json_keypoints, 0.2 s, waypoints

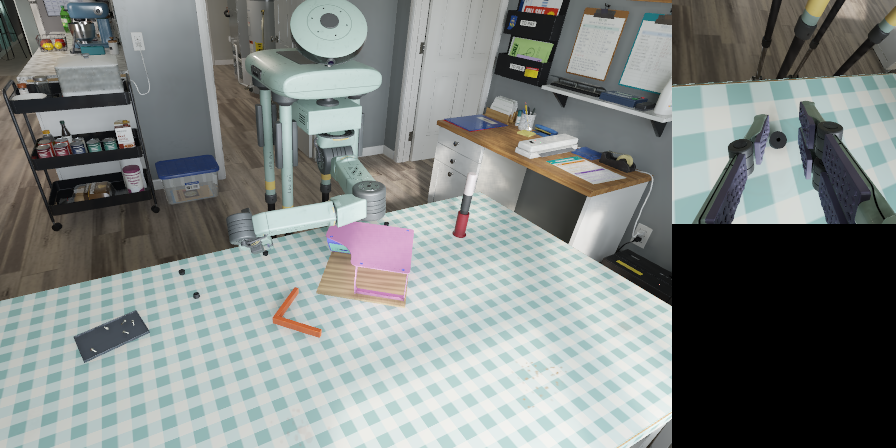R 404 -329 45, -62 39 -68, 25 92 29, 28. Base. Camera 1458 -608 777, -76 38 -52, 43 90 3
{"arm": {"points": [479.3, -375.5, 126.3, 398.4, -351.1, 37.8, 410.4, -307.2, 51.7]}, "base": [0.0, 0.0, 0.000]}

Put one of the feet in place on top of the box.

{"arm": {"points": [480.2, -375.2, 109.2, 399.6, -351.5, 20.2, 411.4, -307.5, 34.0]}, "base": [-0.2, 0.4, 0.001]}
